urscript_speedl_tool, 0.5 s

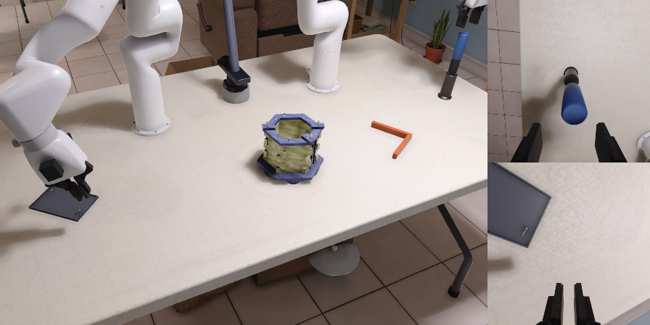R -379 684 777, 30 95 6, 94 -31 16, 11. L 732 528 1437, 0 100 0, -86 0 -51, 56. Camera 1572, 0 62 79, 100 0 0

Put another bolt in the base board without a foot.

speedl(in_tool([0.094, -0.092, 0.058, 0.20, -0.16, 0.93]), a=5) # right
rq_move(223) # right
speedl(in_tool([0.000, 0.000, 0.000, 0.00, 0.00, 0.00]), a=5) # left
rq_move(96) # left
